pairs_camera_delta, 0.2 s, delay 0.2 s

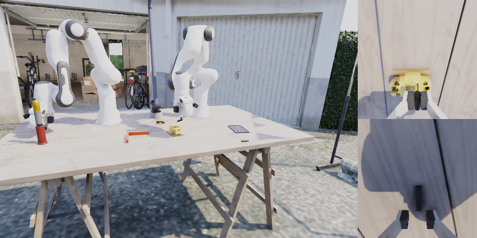R -819 59 1248, -16 95 26, -6 -27 96, 26. L 24 -5 1278, 5 95 30, 42 26 -87, 9. Camera 448, 2 -96 -28

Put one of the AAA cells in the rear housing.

R: position x=+0 y=+0 z=+0 rotation rx=-0.1 ry=-0.1 rz=+0.0 | L: position x=-22 y=+27 z=+4 rotation rx=-0.2 ry=-0.5 rz=+0.1 grip=-9
